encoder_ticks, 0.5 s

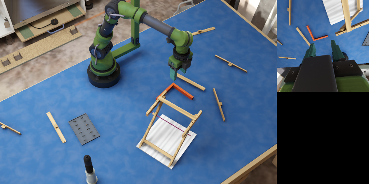R joints -26 14 -3 83 -30 102 -15, 371 166 285, -2 1 -100, 10 -99 -1, 50. Camera 1139 -574 1605, -48 33 -81, 57 82 0
1752,2205,2014,2988,1703,3213,1882,50

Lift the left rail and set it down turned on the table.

1877,2334,1995,2839,1701,3232,1604,44
